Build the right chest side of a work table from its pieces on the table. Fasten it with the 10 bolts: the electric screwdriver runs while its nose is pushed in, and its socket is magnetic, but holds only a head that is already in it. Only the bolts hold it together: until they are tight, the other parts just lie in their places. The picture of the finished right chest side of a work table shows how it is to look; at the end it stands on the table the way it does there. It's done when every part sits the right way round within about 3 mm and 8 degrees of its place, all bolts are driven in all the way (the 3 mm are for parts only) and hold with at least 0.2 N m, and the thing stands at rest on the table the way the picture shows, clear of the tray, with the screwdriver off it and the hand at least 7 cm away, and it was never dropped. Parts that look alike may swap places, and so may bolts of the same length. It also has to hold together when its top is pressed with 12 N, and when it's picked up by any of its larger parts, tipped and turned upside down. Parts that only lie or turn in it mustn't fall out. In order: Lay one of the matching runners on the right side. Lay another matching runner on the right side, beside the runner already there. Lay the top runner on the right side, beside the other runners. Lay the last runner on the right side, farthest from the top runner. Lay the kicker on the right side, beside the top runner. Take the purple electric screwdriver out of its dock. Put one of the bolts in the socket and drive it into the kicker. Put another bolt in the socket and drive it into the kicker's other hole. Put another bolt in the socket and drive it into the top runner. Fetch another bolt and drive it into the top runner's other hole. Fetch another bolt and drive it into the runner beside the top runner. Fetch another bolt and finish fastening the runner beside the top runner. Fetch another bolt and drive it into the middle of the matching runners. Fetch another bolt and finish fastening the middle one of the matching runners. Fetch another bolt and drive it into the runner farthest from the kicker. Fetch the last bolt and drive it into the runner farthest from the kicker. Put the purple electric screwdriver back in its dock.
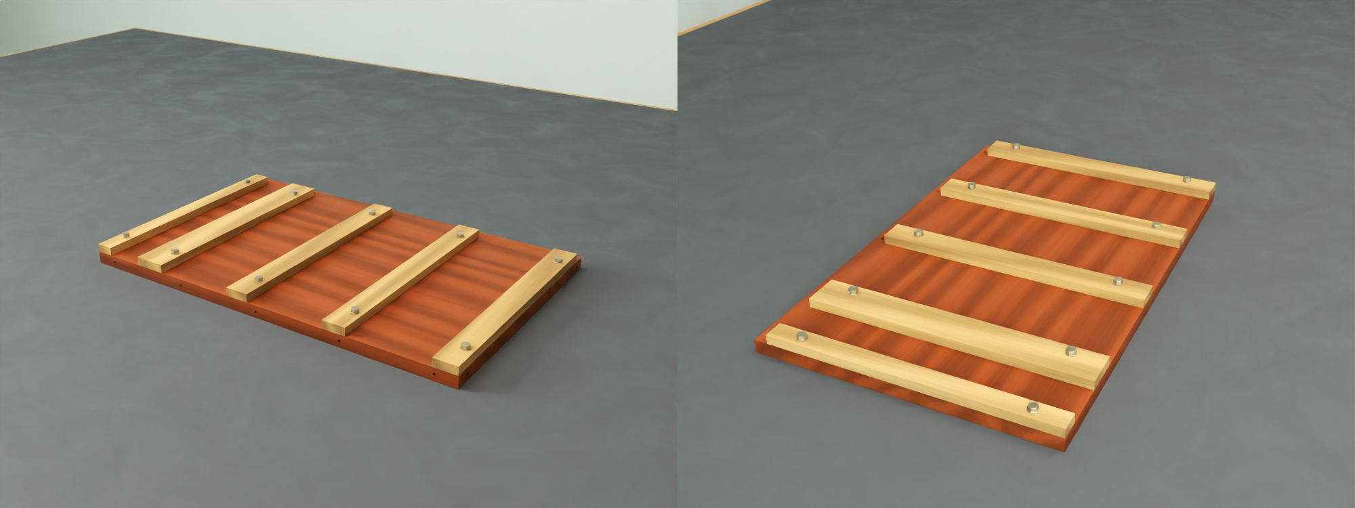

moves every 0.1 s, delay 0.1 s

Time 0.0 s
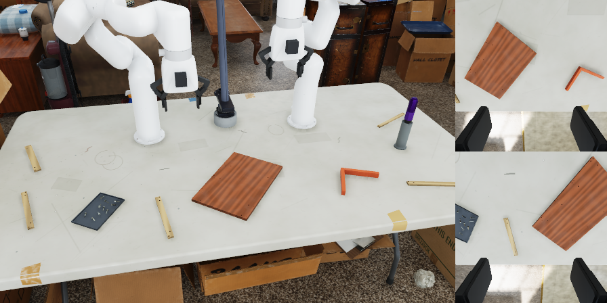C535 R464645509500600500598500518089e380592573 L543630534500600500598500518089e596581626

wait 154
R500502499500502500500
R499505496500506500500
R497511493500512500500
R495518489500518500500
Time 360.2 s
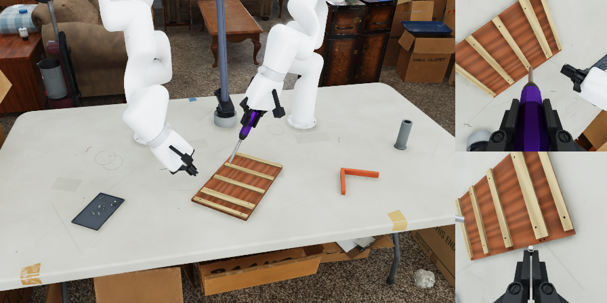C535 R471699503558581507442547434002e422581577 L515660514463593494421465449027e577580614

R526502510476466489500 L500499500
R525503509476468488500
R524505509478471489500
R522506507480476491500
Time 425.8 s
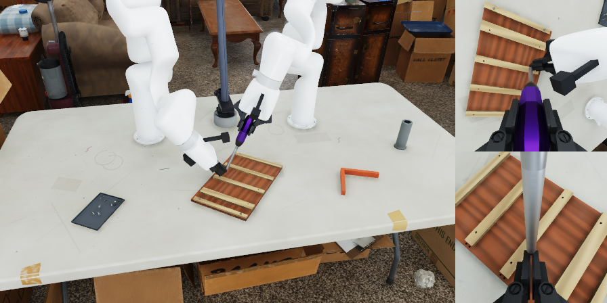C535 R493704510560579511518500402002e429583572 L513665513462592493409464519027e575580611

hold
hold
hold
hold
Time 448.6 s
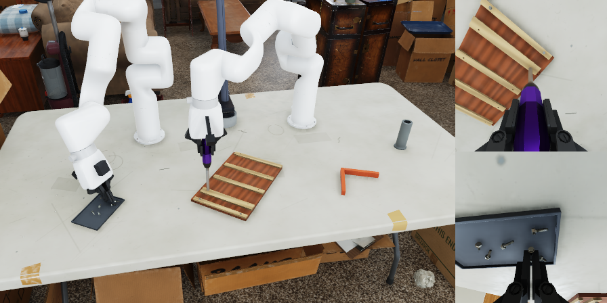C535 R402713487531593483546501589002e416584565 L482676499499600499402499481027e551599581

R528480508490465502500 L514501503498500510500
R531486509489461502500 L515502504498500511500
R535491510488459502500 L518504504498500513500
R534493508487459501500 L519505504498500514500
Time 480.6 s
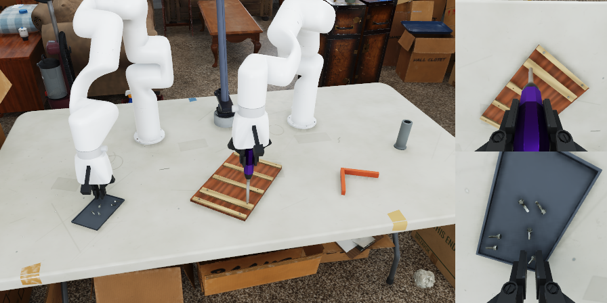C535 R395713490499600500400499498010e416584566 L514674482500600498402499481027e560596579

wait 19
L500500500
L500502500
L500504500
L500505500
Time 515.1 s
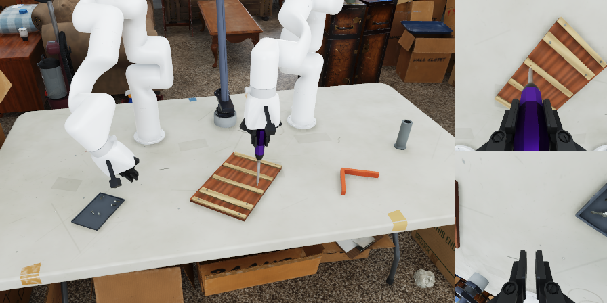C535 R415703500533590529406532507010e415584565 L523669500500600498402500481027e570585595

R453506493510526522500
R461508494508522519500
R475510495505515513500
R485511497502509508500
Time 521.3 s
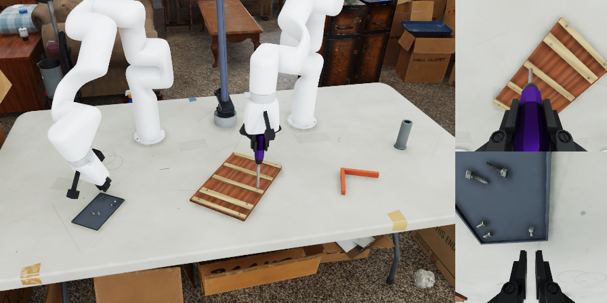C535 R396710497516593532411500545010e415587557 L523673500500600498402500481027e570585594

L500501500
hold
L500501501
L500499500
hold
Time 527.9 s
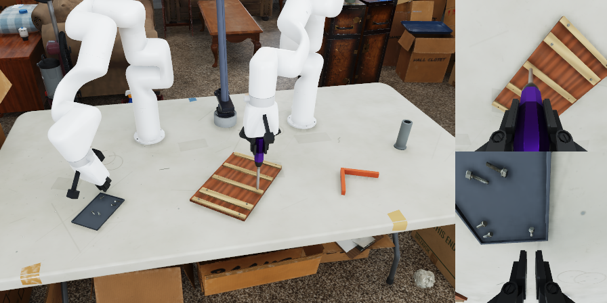C535 R396710497516593532411500545010e415587557 L523676500501600498402500481027e569586593

hold
hold
hold
hold
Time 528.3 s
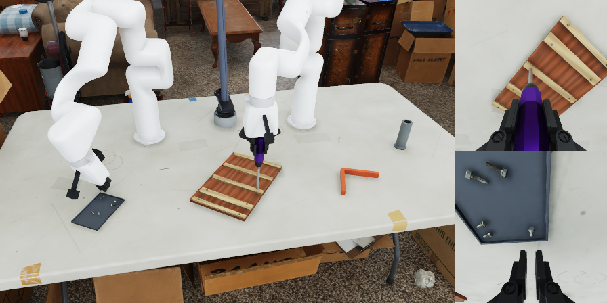C535 R396710497516593532411500545010e415587557 L523676500501600498402500481027e569586593

hold
hold
hold
L501506501
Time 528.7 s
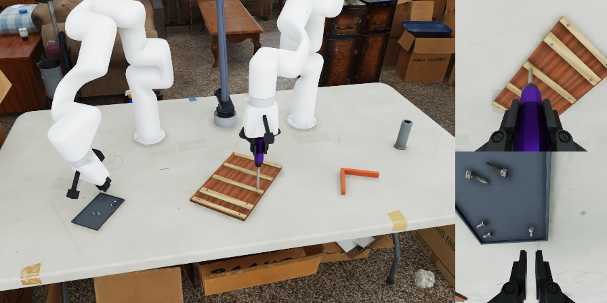C535 R396710497516593532411500545010e415587557 L523676500501600498402500481027e569586593

hold
hold
hold
L500506501
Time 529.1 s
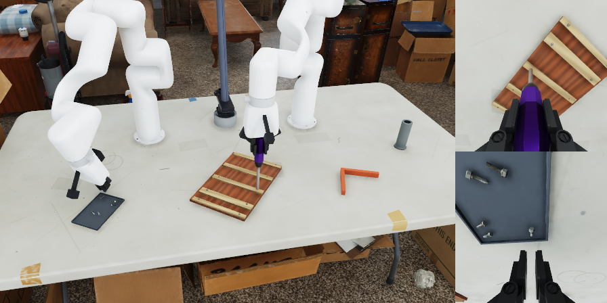C535 R396710497516593532411500545010e415587557 L523676500500600498402500481027e569586593

hold
hold
hold
L500506501
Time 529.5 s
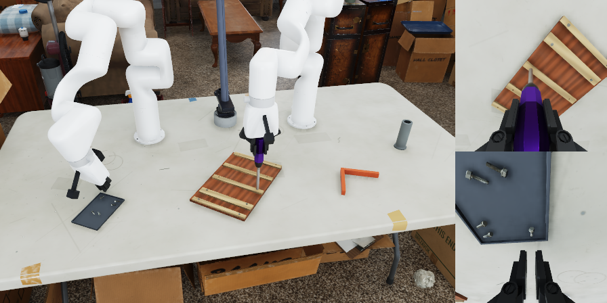C535 R396710497516593532411500545010e415587557 L523676500501600498402500481027e569586593

hold
hold
L501506501
hold
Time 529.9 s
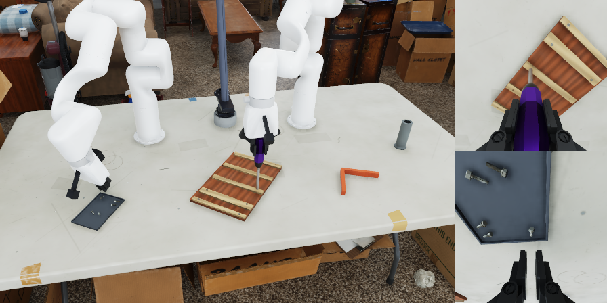C535 R396710497516593532411500545010e415587557 L523676500501600498402500481027e569586593

hold
L500506501
hold
hold
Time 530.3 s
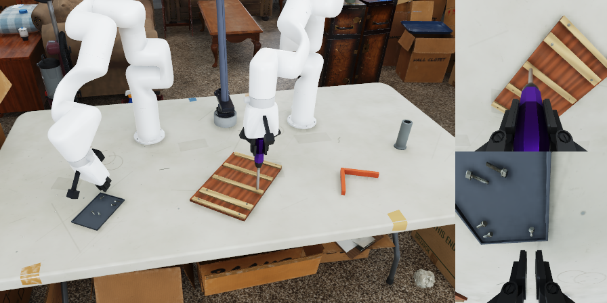C535 R396710497516593532411500545010e415587557 L523676500501600498402500481027e569586592

hold
hold
hold
L501506501
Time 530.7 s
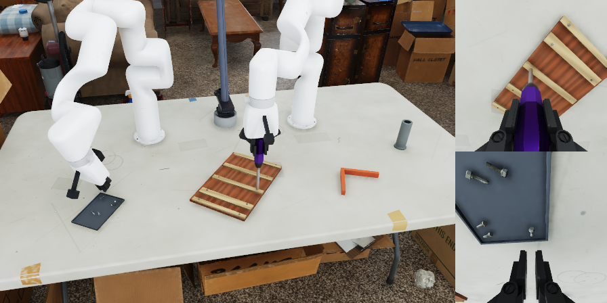C535 R396710497516593532411500545010e415587557 L523677500501600498402500481027e569586592

hold
hold
L500506501
hold
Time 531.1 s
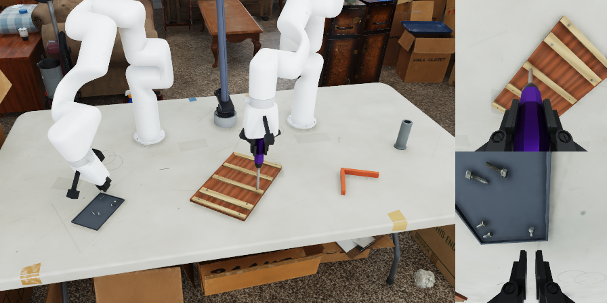C535 R396710497516593532411500545010e415587557 L523677500500600498402500481027e569586592

hold
hold
hold
L500506501
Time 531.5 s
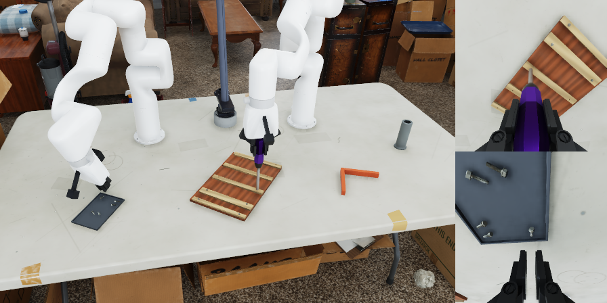C535 R396710497516593532411500545010e415587557 L523677500501600498402500481027e569586592

hold
hold
L501506501
hold
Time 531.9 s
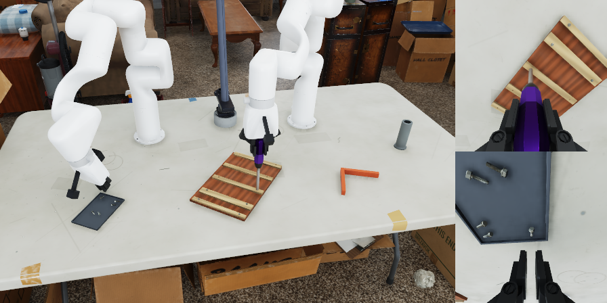C535 R396710497516593532411500545010e415587557 L523677500501600498402500481027e569586592

hold
hold
L500506501
hold
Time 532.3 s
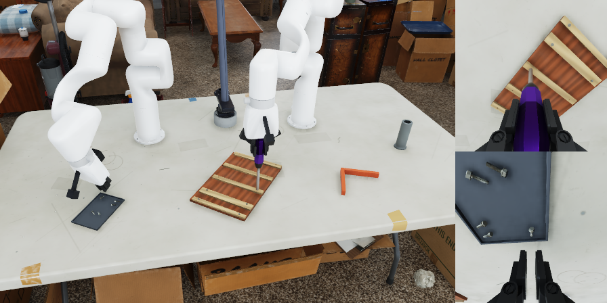C535 R396710497516593532411500545010e415587557 L523677500500600498402500480027e569586592

hold
hold
hold
hold
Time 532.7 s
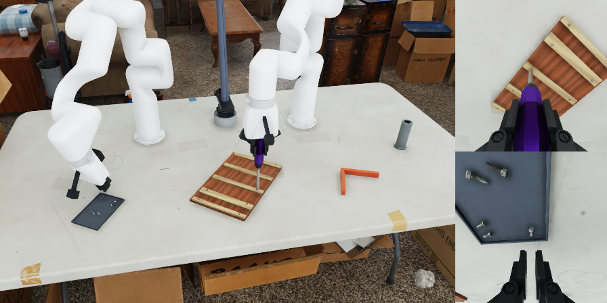C535 R396710497516593532411500545010e415587557 L523677500501600498402500481027e569586592

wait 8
R499502499
R499505498
R499507497500501500500
R499507496
R498506496
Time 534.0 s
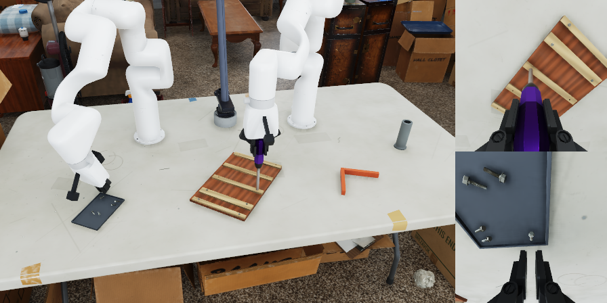C535 R396712497517593532411500545010e415588556 L523677500501600498402500481027e569586592

R499506498
R500505499
R500504500
R500504501
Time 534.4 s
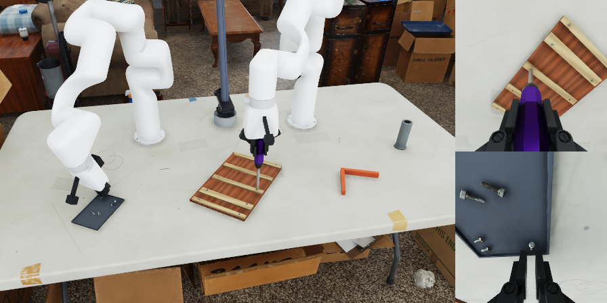C535 R396714495517593532411500546010e415590553 L523677500501600498402500481027e569586592

R500504501
R500503501
R500502500
R499503500
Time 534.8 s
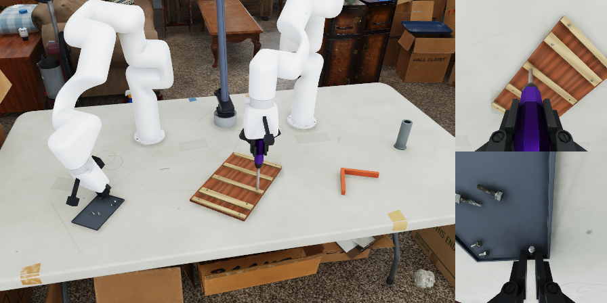C535 R396716496517593532411500546010e414590553 L523677500501600498402500481027e569586592

R499503500500500500495
R499503500500500500495
R499503500500501500495
hold
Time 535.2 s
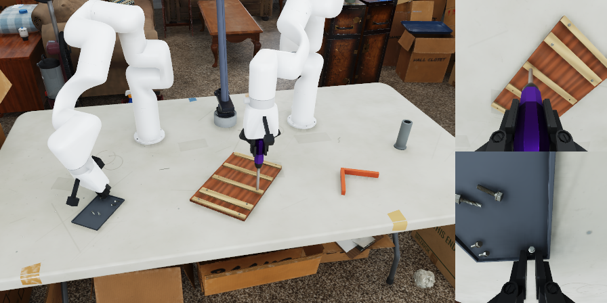C535 R395716496517593532411500546004e414590552 L523677500501600498402500481027e569586592

hold
hold
hold
hold
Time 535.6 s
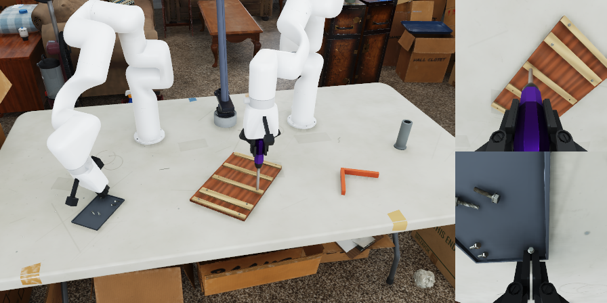C535 R395716496517593532411500546002e414590552 L523677500501600498402500481027e569586592

hold
hold
hold
hold
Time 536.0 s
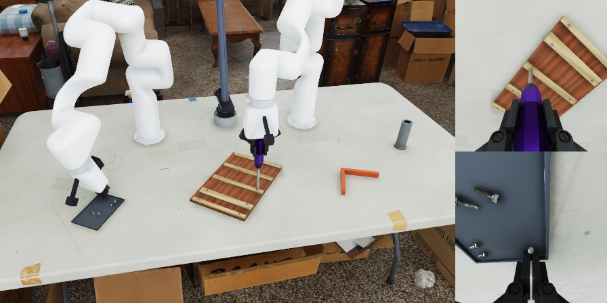C535 R395716496517593532411500546002e414590552 L523677500501600498402500481027e569586592

hold
hold
hold
hold
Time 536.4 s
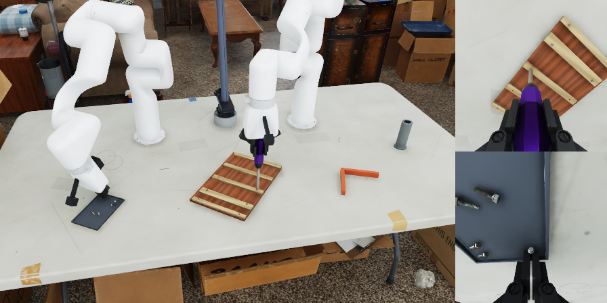C535 R395716496517593532411500546002e414590552 L523677500501600498402500481027e569586592

hold
hold
hold
hold
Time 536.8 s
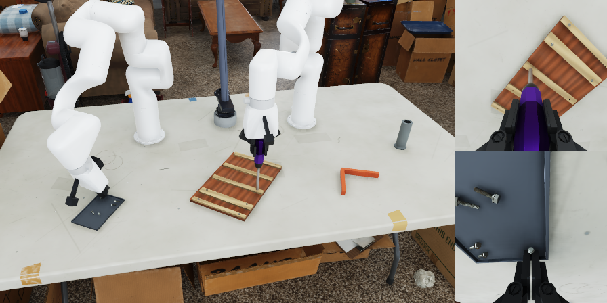C535 R395716496517593532411500546002e414590552 L523677500501600498402500481027e569586592

hold
hold
hold
hold
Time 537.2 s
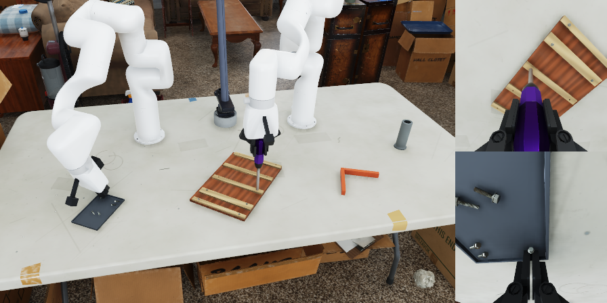C535 R395716496517593532411500546002e414590552 L523677500501600498402500481027e569586592

hold
hold
hold
hold
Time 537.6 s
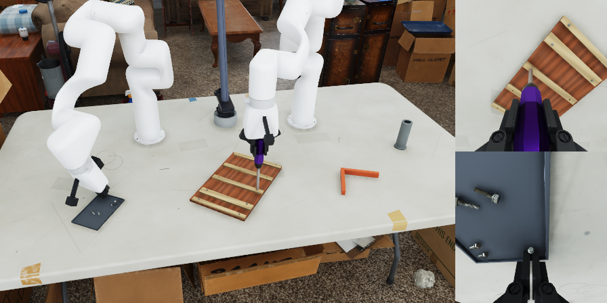C535 R395716496517593532411500546002e414590552 L523677500501600498402500481027e569586592

hold
hold
hold
hold
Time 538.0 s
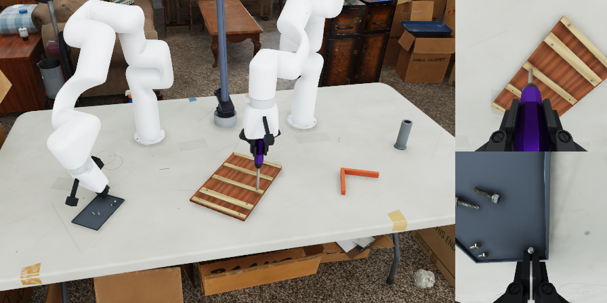C535 R395716496517593532411500546002e414590552 L523677500501600498402500481027e569586592

hold
hold
hold
hold
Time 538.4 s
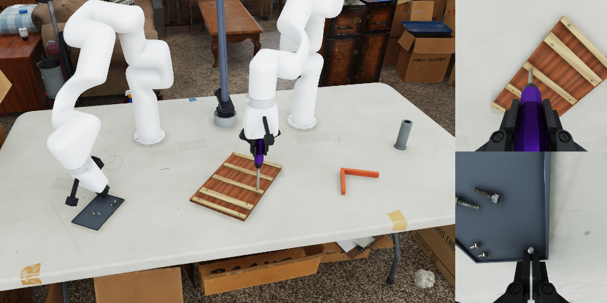C535 R395716496517593532411500546002e414590552 L523677500501600498402500481027e569586592

hold
hold
hold
hold
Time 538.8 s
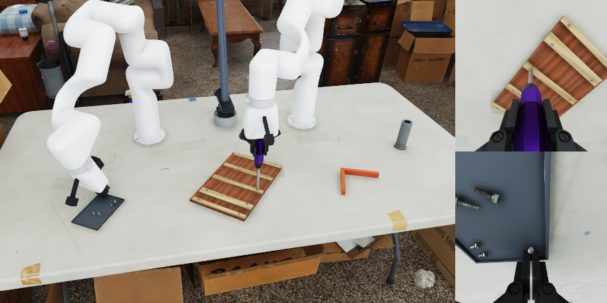C535 R395716496517593532411500546002e414590552 L523677500501600498402500481027e569586592

hold
hold
hold
hold
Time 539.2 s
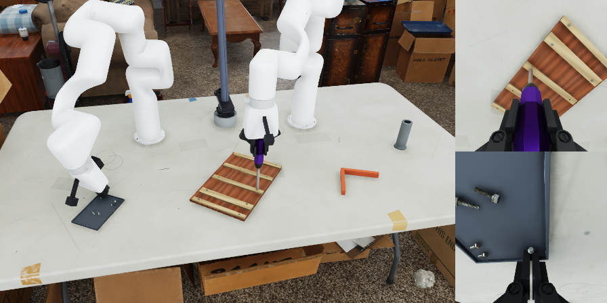C535 R395716496517593532411500546002e414590552 L523677500501600498402500481027e569586592

hold
hold
hold
hold
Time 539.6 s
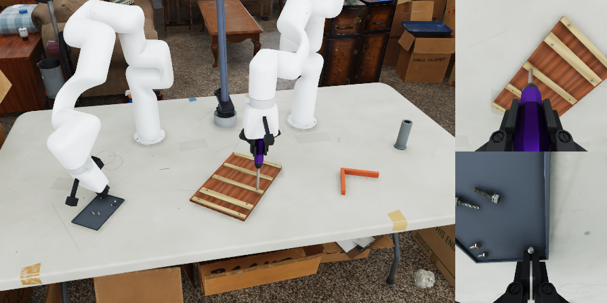C535 R395716496517593532411500546002e414590552 L523677500501600498402500481027e569586592

hold
hold
hold
hold
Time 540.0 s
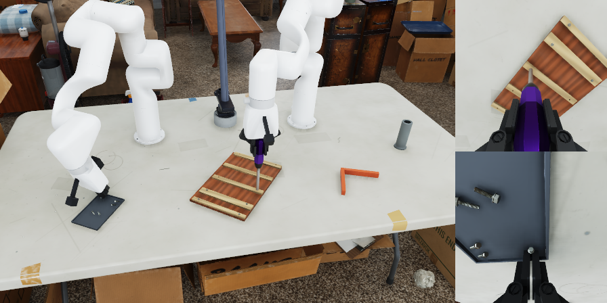C535 R395716496517593532411500546002e414590552 L523677500501600498402500481027e569586592

hold
hold
hold
hold
